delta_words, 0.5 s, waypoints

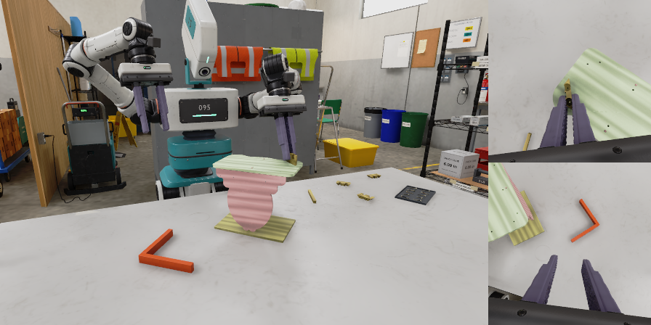R -234 130 810, 19 94 -28, -85 1 -53, 43. L 126 212 823, 14 92 -35, -93 0 -37, 9. Base. Camera 409, 0 27 96, 100 0 0

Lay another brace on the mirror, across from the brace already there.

R right 0 L down 1 tipaway 0 open 13
